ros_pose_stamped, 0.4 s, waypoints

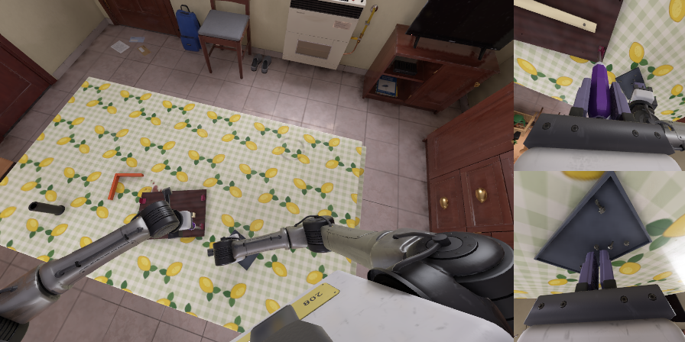R 228 34 27, -4 -29 -96, 99 -15 1, 7. L 383 170 203, 1 -1 -100, -33 -94 1, 29. Base. Camera 209 -27 875, 32 -17 -93, -48 -88 0
right_pose: {position: {x: 0.2280, y: 0.0343, z: 0.0266}, orientation: {x: 0.750, y: 0.645, z: -0.111, w: 0.099}}
right_gripper: {position: 0.0071}
left_pose: {position: {x: 0.3834, y: 0.1695, z: 0.2030}, orientation: {x: 0.986, y: -0.168, z: 0.004, w: 0.004}}
left_gripper: {position: 0.0286}
base: {forward: 0.0000, left: 0.0000, turn_left: 0.000}

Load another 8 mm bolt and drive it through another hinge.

right_pose: {position: {x: 0.2281, y: 0.0346, z: 0.0232}, orientation: {x: 0.745, y: 0.650, z: -0.110, w: 0.100}}
right_gripper: {position: 0.0086}
left_pose: {position: {x: 0.3834, y: 0.1696, z: 0.2003}, orientation: {x: 0.986, y: -0.168, z: 0.006, w: 0.003}}
left_gripper: {position: 0.0000}
base: {forward: 0.0001, left: 0.0001, turn_left: 0.000}
